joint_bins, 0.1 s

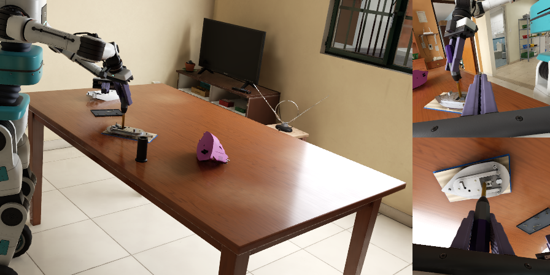R joints 82 27 -98 105 -118 60 -138, 491 7 148, 33 31 -89, -69 73 0, 29. L joints 32 51 -60 67 -21 83 -120, 399 173 145, -9 -100 0, -100 9 0, 2. Torso joints 407. Base. Camera 335 -2084 726, 24 92 -32, 97 -21 12

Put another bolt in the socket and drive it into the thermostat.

128 128 128 128 128 128 128 38 128 128 128 128 128 128 128 0 128 128 128 128
